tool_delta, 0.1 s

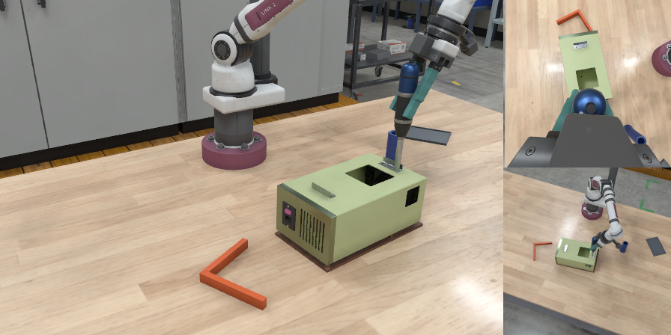R 286 336 941, -40 91 -14, -33 0 94, 34. Camera 583, 0 44 90, 100 0 0

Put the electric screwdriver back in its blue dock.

R499500502500500500467
